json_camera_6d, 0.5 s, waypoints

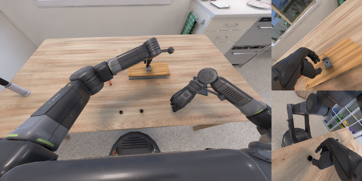R 239 101 531, -1 53 84, -80 51 -33, 12, tips 15 28 124, 15 66 126, 7 44 74, -10 40 66, -21 39 60. L 76 -182 628, -1 48 88, 8 87 -48, 21, tips 15 -29 124, 24 -64 126, 7 -65 125, -10 -40 66, -21 -40 59. Base. Head -3 53. Camera 553, 0 -53 -85
{"right": {"position": [0.239, 0.101, 0.531], "rotation": [0.601, 0.677, -0.424, -0.799, 0.505, -0.326], "gripper": 0.012, "thumb": [0.015, 0.028, 0.124], "index": [0.015, 0.066, 0.126], "middle": [0.007, 0.044, 0.074], "ring": [-0.010, 0.040, 0.066], "little": [-0.021, 0.039, 0.060]}, "left": {"position": [0.076, -0.182, 0.628], "rotation": [0.997, -0.066, 0.047, 0.080, 0.873, -0.481], "gripper": 0.021, "thumb": [0.015, -0.029, 0.124], "index": [0.024, -0.064, 0.126], "middle": [0.007, -0.065, 0.125], "ring": [-0.010, -0.040, 0.066], "little": [-0.021, -0.040, 0.059]}, "base": [0.000, 0.000, 0.000], "head": [-0.059, 0.922]}

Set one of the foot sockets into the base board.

{"right": {"position": [0.244, 0.115, 0.561], "rotation": [0.612, 0.671, -0.420, -0.791, 0.517, -0.327], "gripper": 0.012, "thumb": [0.015, 0.028, 0.124], "index": [0.015, 0.066, 0.126], "middle": [0.007, 0.044, 0.074], "ring": [-0.010, 0.041, 0.066], "little": [-0.021, 0.039, 0.060]}, "left": {"position": [-0.034, -0.224, 0.630], "rotation": [0.977, -0.187, 0.107, 0.215, 0.847, -0.487], "gripper": 0.024, "thumb": [0.015, -0.027, 0.124], "index": [0.024, -0.066, 0.126], "middle": [0.007, -0.066, 0.125], "ring": [-0.010, -0.040, 0.066], "little": [-0.021, -0.040, 0.059]}, "base": [0.000, 0.000, 0.000], "head": [-0.059, 0.922]}
